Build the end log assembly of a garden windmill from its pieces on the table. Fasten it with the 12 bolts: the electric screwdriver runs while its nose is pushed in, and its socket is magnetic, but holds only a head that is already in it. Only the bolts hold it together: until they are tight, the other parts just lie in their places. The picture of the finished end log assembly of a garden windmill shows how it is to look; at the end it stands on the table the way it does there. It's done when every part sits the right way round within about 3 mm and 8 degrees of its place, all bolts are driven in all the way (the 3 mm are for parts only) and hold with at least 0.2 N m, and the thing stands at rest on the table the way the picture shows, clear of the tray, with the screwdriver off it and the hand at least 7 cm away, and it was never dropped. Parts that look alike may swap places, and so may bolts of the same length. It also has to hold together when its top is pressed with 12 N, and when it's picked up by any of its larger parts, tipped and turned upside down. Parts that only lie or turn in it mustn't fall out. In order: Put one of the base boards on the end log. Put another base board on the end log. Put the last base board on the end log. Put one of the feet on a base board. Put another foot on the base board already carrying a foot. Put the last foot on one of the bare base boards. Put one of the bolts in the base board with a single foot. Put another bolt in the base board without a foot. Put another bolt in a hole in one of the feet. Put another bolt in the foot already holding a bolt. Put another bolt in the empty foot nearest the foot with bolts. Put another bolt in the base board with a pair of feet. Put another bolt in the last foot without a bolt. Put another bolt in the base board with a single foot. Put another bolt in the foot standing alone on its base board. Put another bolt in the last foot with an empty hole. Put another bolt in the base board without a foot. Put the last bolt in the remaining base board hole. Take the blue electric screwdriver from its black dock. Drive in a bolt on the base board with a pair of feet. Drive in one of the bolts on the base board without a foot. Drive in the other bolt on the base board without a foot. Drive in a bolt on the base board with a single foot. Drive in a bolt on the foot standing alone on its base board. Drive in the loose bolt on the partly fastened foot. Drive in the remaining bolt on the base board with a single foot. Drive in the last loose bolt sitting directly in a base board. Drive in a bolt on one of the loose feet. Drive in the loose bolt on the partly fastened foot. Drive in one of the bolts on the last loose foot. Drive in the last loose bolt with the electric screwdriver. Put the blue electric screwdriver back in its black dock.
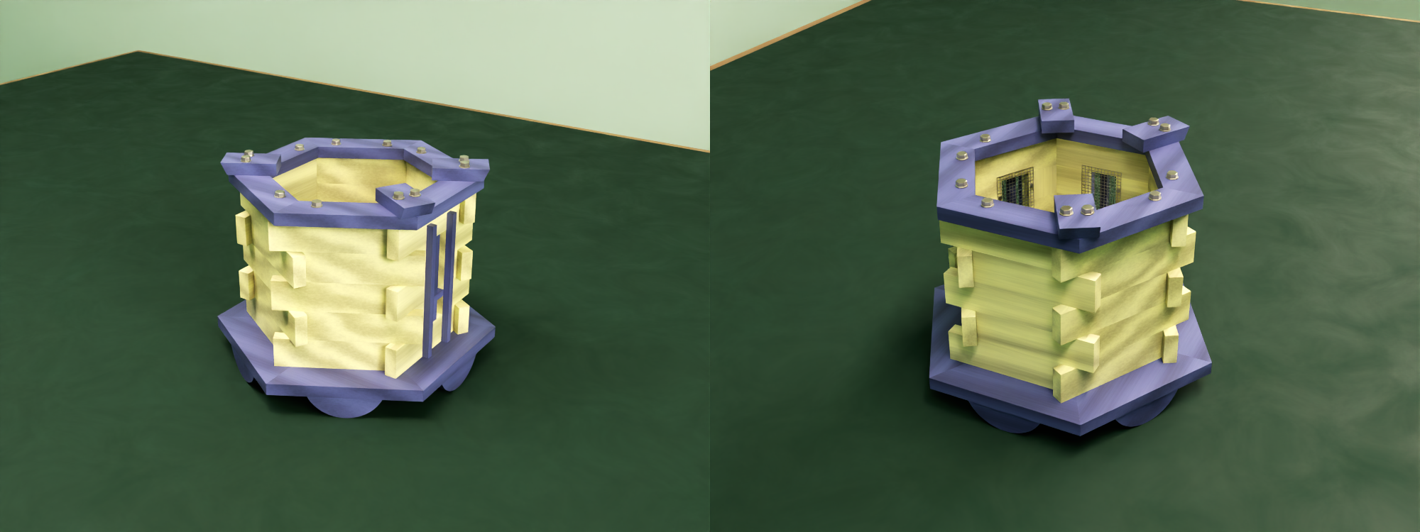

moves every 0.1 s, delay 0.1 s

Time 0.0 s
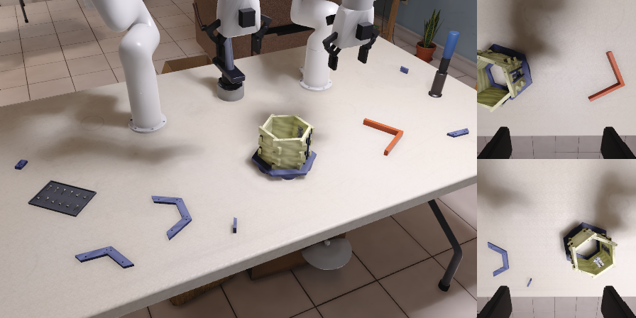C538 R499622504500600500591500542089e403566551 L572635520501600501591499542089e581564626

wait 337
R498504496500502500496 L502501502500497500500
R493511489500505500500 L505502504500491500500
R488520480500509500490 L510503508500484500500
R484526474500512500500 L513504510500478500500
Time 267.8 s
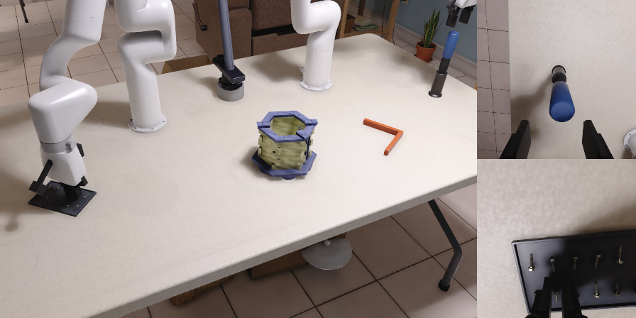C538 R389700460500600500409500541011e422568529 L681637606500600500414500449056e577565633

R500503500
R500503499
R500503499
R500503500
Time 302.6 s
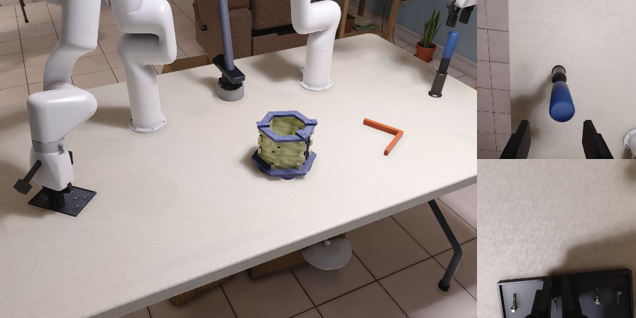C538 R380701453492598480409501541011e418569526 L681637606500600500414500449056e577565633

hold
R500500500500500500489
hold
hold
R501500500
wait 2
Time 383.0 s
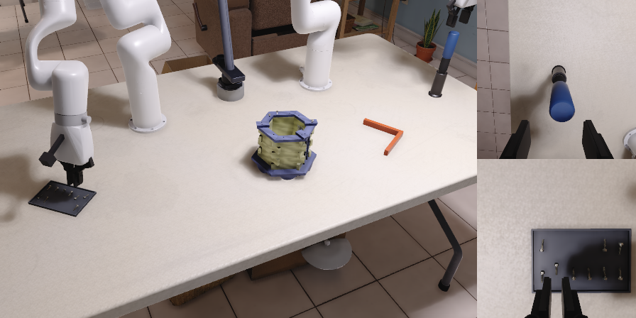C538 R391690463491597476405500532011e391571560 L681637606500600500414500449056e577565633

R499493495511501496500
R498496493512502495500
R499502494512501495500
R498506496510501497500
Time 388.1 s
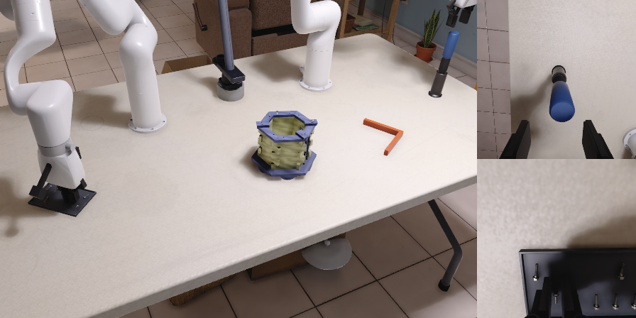C538 R389700457499600499406500533011e379578542 L681637606500600500414500449056e577565633

hold
hold
hold
R500501500
R500502500
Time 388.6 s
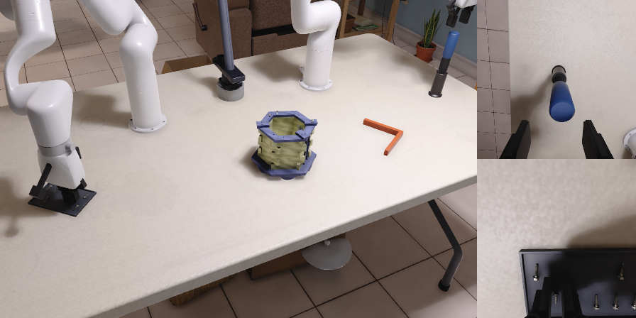C538 R389700457499600499406500533011e379578542 L681637606500600500414500449056e577565633

R500503500
R500503500
R501503500
R501503500
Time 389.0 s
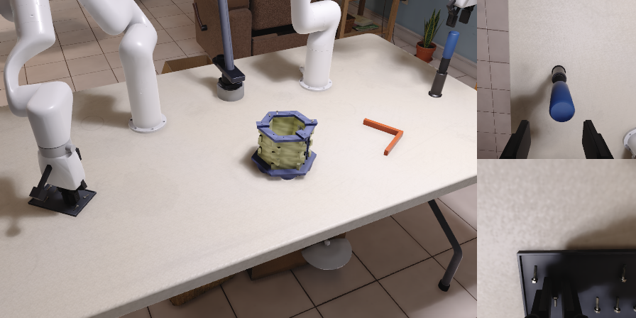C538 R389701457499600499406500533011e379579542 L681637606500600500414500449056e577565633

R501503500
R500500500
hold
hold
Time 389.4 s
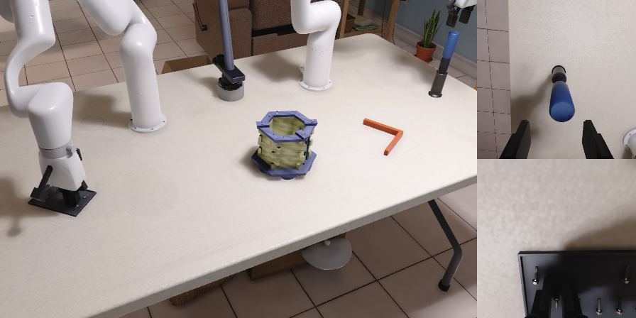C538 R389701457499600500406500533011e379579541 L681637606500600500414500449056e577565633

hold
hold
hold
R500500501500500500489
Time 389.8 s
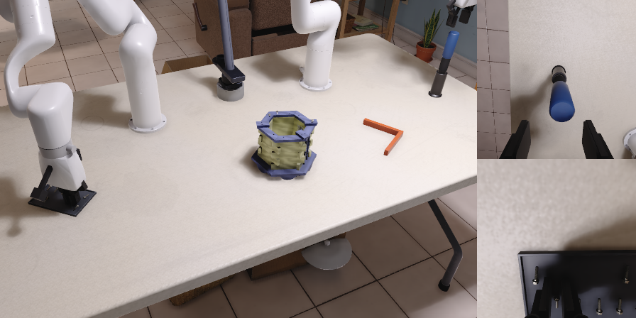C538 R389702457499600499406500533011e379579541 L681637606500600500414500449056e577565633

hold
hold
hold
hold
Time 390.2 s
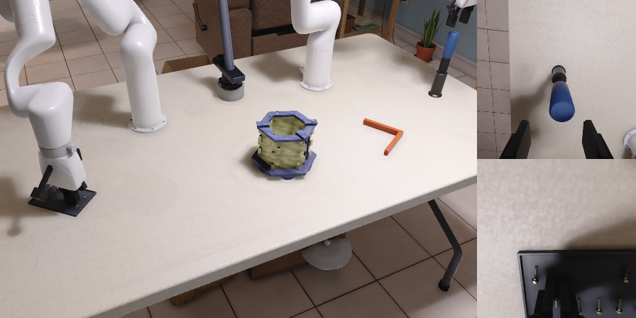C538 R389702457499600499406500533006e379579542 L681637606500600500414500449056e577565633

hold
hold
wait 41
R500497500
R500486499
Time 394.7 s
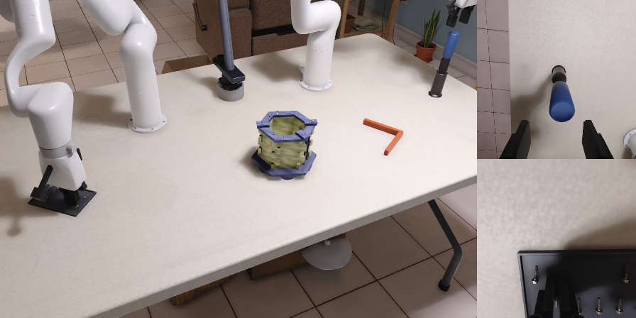C538 R389701457500600499406500533006e379579542 L681637606500600500414500449056e577565633

R503475500499500500500
R512468502496500501500
R523468507494500502500
R532466509492499502500e518489538
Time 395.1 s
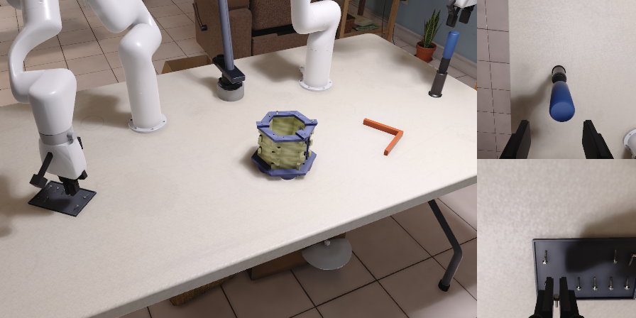C538 R392691458498600495406500533006e384575547 L681637606500600500414500449056e577565633

R535467512491499502500
R536465512489500503500e496508549
R538463512489500503500
R537462512489500503500
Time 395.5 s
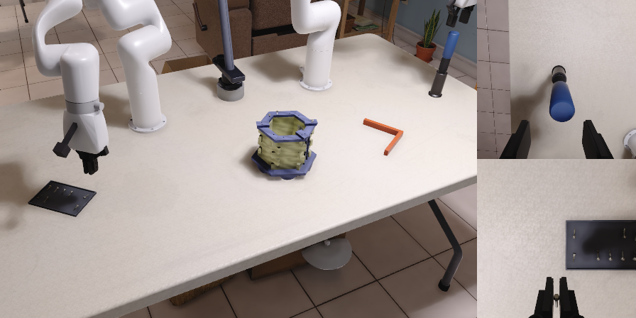C538 R407677462494598481405501532006e388573564 L681637606500600500414500449056e577565633

R537463511489499503500
R539464511489499504500e491517529
R540468511489500504500
R544474513489500503500
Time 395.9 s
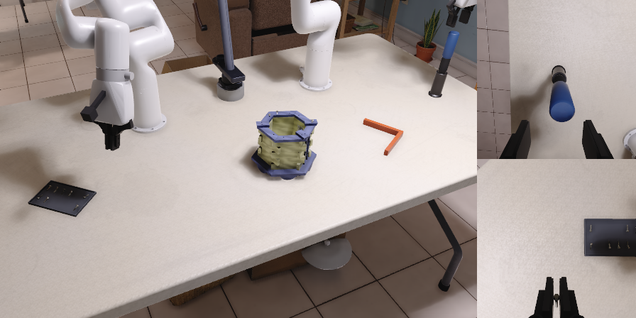C538 R422662467490593465405501531006e385580580 L681637606500600500414500449056e577565633

R546480514489500503500
R546486513489499503500e499501500
R548491514489499503500
R548496514489499503500
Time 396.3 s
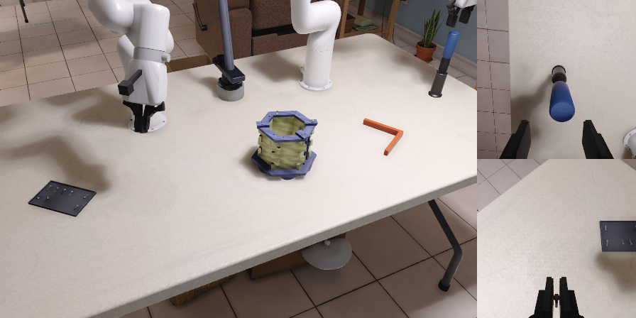C538 R441654473486586451405502531006e384582584 L681637606500600500414500449056e577565633

R550499515489499503500
R549500515489499503500e519482482
R549499515489499503500
R551499515489499504500
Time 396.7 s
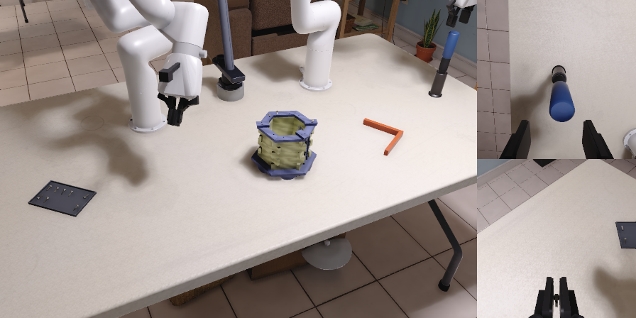C538 R461654479483576437405502530006e390576579 L681637606500600500414500449056e577565633

R550498514489500503500
R553499514489500503500
R553499514488499503500
R552500515488499504500
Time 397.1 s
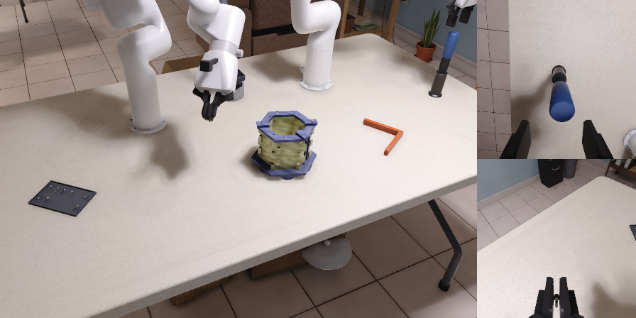C538 R482653485479564426404502529006e405568570 L681637606500600500414500449056e577565633

R552499516488499504500
R550499516489500504500
R551499516489500503500
R551500516488500504500
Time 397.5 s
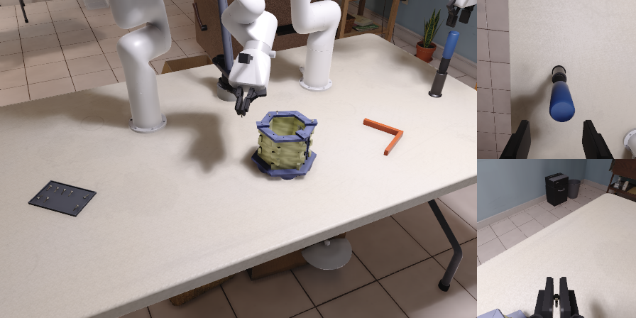C538 R503653492477550417404502528006e426564558 L681637606500600500414500449056e577565633

R551501516488500504500
R551503516488500504500
R551503516488500504500e562528484
R550503516487499504500
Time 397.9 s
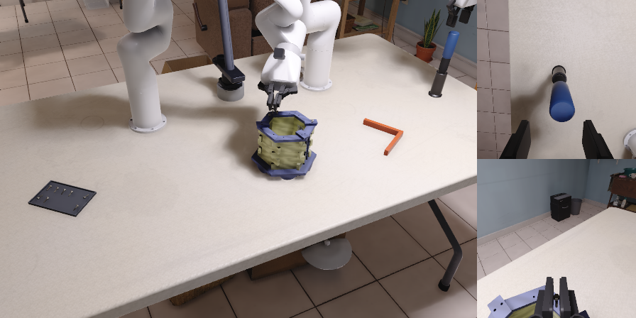C538 R524653498475536410404502528006e450570545 L681637606500600500414500449056e577565633

R548502514487499504500
R547502514488499504500
R541503512489500503500
R528506508492499502500
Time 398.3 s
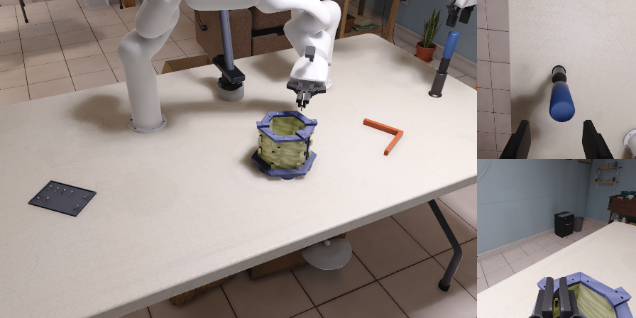C538 R544654505474520406404502527006e472584544 L681637606500600500414500449056e577565633

R516511504
R506514500498499501500
R502514500
R500510499
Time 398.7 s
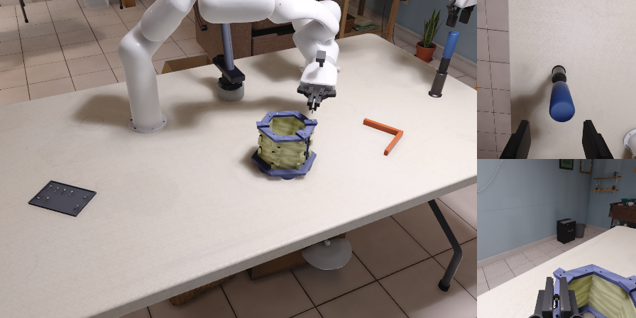C538 R550659507474514404404502527006e481593547 L681637606500600500414500449056e577565633

hold
hold
hold
hold
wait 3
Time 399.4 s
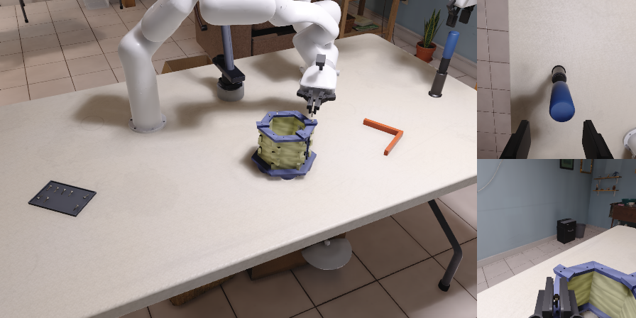C538 R550661507474514404404501526006e482594547 L681637606500600500414500449056e577565633

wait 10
R500503500
R500505500500500501500
R500506500
R500504500
R500504500
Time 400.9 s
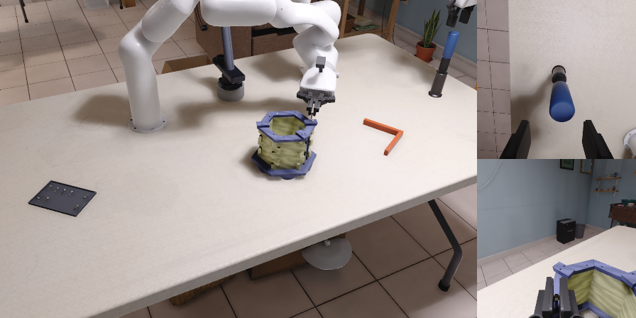C538 R550662507474514404404500526006e482595547 L681637606500600500414500449056e577565633

R500505500
R500504500
R500503500
R500504500
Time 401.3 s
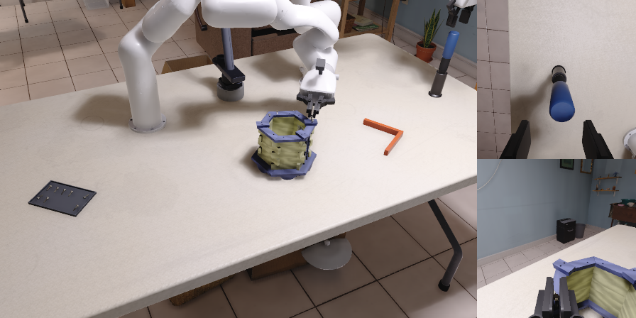C538 R550664507474514404404501526006e483596547 L681637606500600500414500449056e577565633

R500504500
R500502499
hold
hold
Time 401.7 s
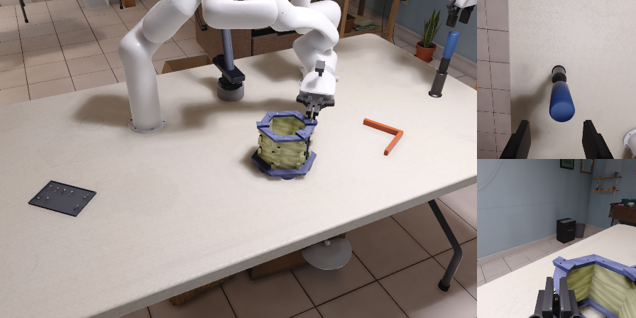C538 R550666507474514404404501526006e483597547 L681637606500600500414500449056e577565633

hold
hold
hold
hold
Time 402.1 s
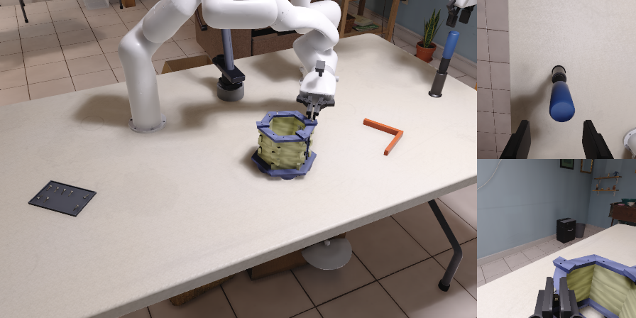C538 R550665507474514404404501526006e483596547 L681637606500600500414500449056e577565633

hold
hold
hold
hold
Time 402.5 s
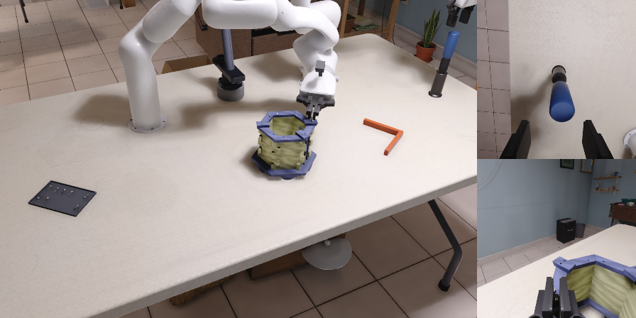C538 R550665507474514404404501526006e483596547 L681637606500600500414500449056e577565633

hold
hold
hold
R500500500500500500514
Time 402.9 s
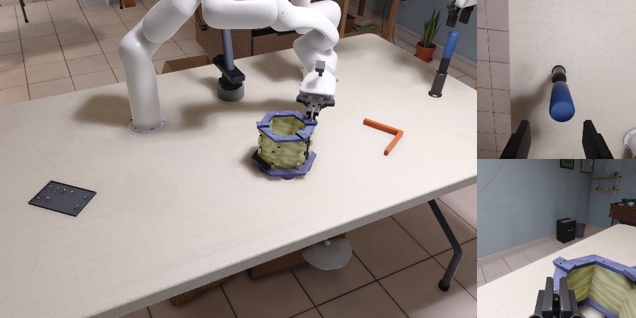C538 R550665507474514404404501526006e483596547 L681637606500600500414500449056e577565633

R500500500500500500506
hold
hold
hold
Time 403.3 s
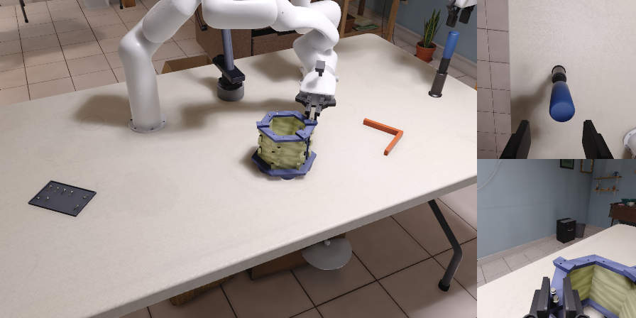C538 R550665507474514404404501526017e483596547 L681637606500600500414500449056e577565633

hold
hold
hold
hold
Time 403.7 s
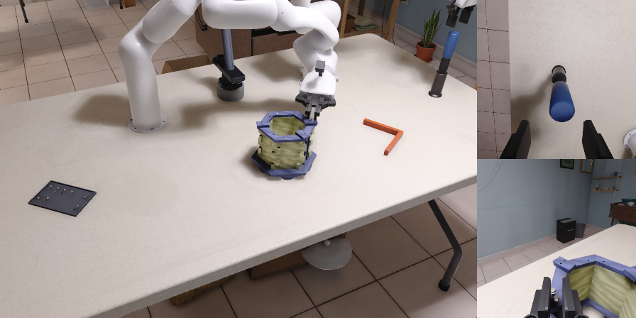C538 R550665507474514404404501526012e483596547 L681637606500600500414500449056e577565633

hold
hold
hold
hold
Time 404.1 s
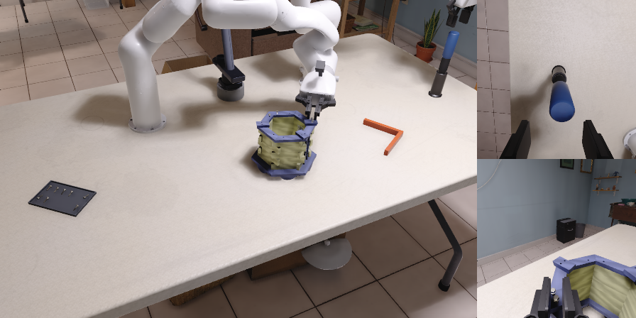C538 R550665507474514404404501526012e483596547 L681637606500600500414500449056e577565633

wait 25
R500496500
R500485500
R496477497502499502500
R487476488506498506500
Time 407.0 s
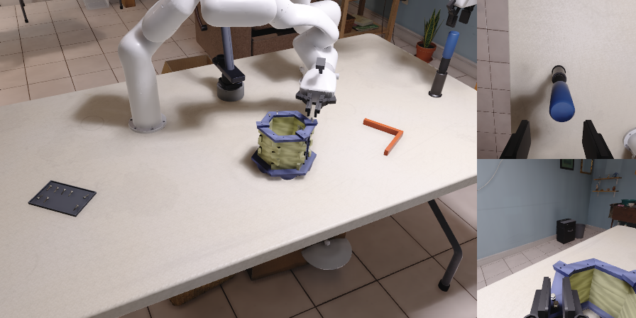C538 R550662507474514404403500526012e483595547 L681637606500600500414500449056e577565633

R478481478509496511500
R471483470512495514500
R467486468514494516500
R464484463515494517500
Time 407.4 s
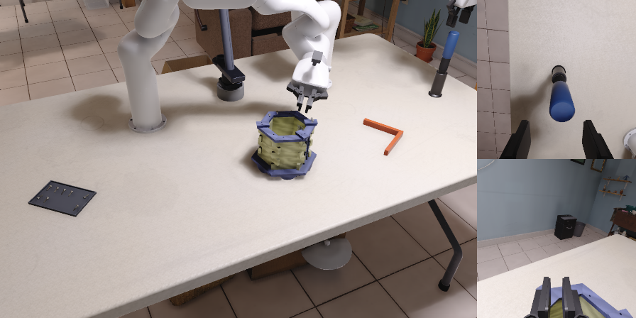C538 R541654497477522405404481519012e471583543 L681637606500600500414500449056e578565632

R464485463516493517500
R464485464515493517500
R461486463515493517500
R461489466515493516500
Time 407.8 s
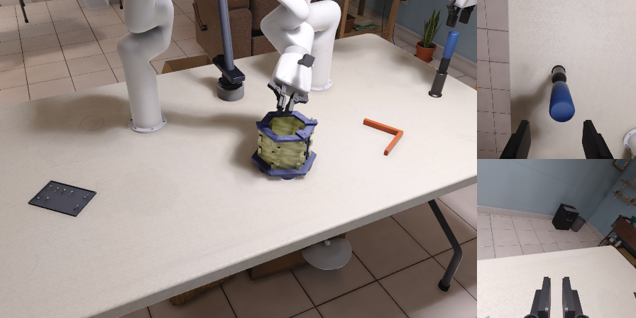C538 R526648482478536409411455503012e451570543 L681637606500600500414500449056e578565632

R460489469515492515500
R457491472515491516500
R456494476514490515500
R453496478514488515500
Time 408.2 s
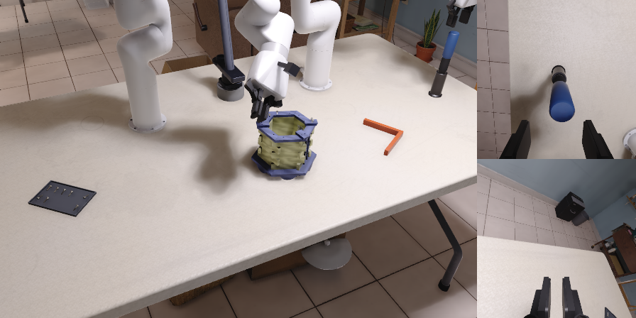C538 R509644470479549415424437482012e434565550 L681637606500600500414500449056e578565632

R451499481514488514503
R451500484514487513500
R451501486514487513500
R450501485515487513500
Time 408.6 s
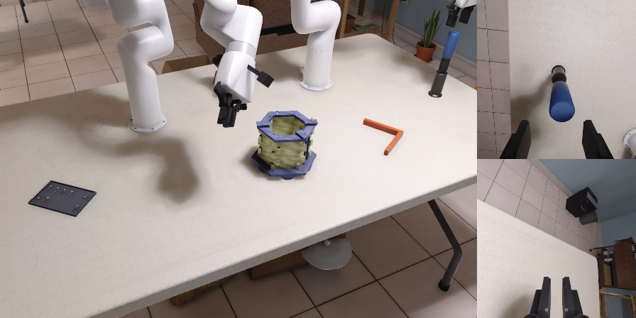C538 R489644462482561423443429457014e420564561 L681637606500600500414500449056e578565632

R451500485514486513495
R446500484514486513500
R447501487514485513500
R447500486514485512500
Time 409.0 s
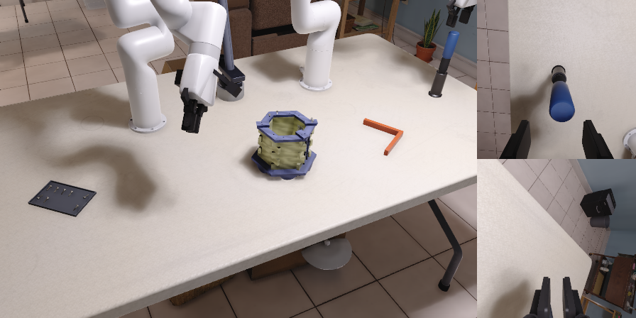C538 R468644456484572433468432435010e410566568 L681637606500600500414500449056e578565632

R449500486513484511500
R447502486513483511500
R449501487512483510500
R448500487512483509500
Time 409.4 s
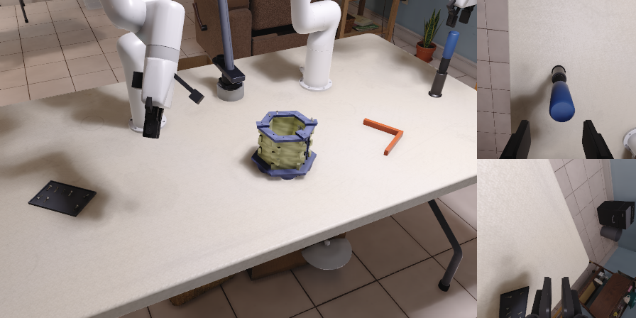C538 R446644450486581443495442418011e402569571 L681637606500600500414500449056e578565632

R448500488513482509500
R449504490513482509500
R453509495512481508500
R456520501512481507500
